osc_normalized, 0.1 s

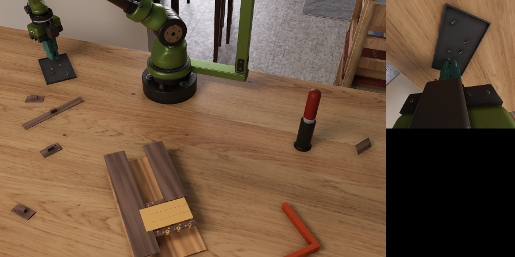R -8 -412 37, 0 4 -100, 95 -33 -2, 6. Camera 1050 395 856, -70 -21 -68, -29 96 1

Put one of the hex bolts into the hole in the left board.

[0.040, 0.066, 0.018, 0.063, 0.001, 0.167, 0.99]
